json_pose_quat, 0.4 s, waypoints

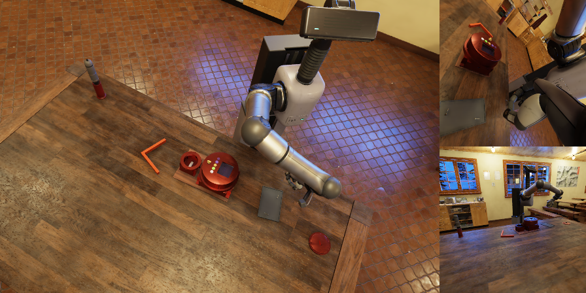R 378 -101 221, -4 -1 -100, -96 -28 4, 0, tips 15 34 90, 16 45 91, 6 37 56, -8 35 50. Base. Camera 721 -543 1168, -49 19 -85, 20 97 10
{"arm": {"position": [0.378, -0.101, 0.221], "rotation": [0.014, 0.801, -0.599, -0.012], "gripper": 0.000, "thumb": [0.015, 0.034, 0.090], "index": [0.016, 0.045, 0.091], "middle": [0.006, 0.037, 0.056], "ring": [-0.008, 0.035, 0.050]}, "base": [0.000, 0.000, 0.000]}

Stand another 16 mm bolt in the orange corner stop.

{"arm": {"rotation": [0.014, 0.797, -0.604, -0.010], "gripper": 0.001, "thumb": [0.015, 0.036, 0.089], "index": [0.016, 0.042, 0.089], "ring": [-0.008, 0.035, 0.049]}, "base": [-0.002, -0.005, -0.023]}
